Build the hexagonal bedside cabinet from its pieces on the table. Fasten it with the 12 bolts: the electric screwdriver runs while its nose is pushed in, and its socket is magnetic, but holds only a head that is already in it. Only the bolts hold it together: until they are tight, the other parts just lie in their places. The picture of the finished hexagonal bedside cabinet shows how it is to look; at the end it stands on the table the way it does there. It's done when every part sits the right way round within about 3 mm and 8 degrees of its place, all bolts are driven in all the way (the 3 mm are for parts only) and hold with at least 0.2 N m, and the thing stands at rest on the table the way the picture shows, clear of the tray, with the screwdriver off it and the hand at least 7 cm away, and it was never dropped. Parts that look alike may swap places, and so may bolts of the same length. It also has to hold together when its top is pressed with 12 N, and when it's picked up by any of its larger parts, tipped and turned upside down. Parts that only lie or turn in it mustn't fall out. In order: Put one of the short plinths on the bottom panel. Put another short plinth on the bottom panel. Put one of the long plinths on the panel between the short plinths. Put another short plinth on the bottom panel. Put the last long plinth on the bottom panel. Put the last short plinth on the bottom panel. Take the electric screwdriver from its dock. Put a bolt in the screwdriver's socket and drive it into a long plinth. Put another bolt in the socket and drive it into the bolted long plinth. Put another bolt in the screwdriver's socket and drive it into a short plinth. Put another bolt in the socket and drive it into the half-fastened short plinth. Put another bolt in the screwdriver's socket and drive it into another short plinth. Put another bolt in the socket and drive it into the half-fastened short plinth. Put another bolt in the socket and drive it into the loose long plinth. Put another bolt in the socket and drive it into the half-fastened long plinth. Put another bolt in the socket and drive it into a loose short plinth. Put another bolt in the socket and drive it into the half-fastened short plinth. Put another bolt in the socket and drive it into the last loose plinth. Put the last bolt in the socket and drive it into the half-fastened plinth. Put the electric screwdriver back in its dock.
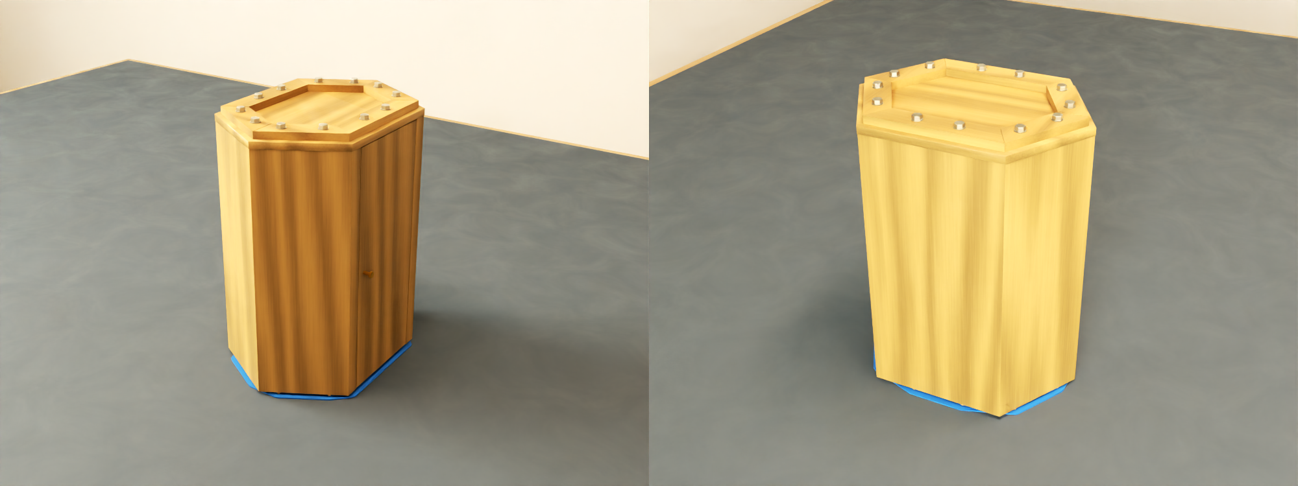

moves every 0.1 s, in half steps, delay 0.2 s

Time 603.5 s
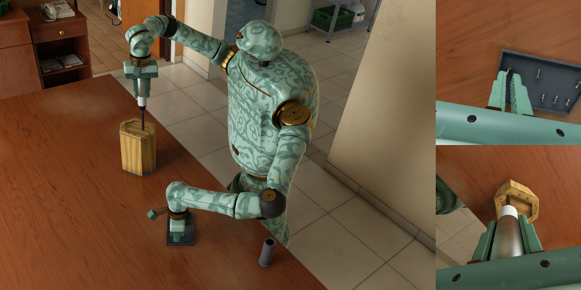C538 R450688554500600500403500475030e464648623 L490778468500600500495500600009e558707451

R503506503 L502508501
R502504501 L502508501
R500506500 L502508501
R501506498
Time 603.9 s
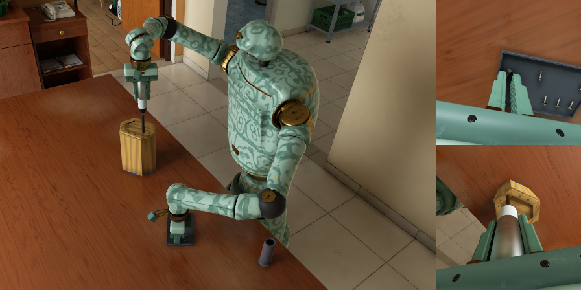C538 R450691554500600500403500475030e463650623 L490780468500600500495500600009e558708451

R500504500 L502508501
R500500500
hold
hold
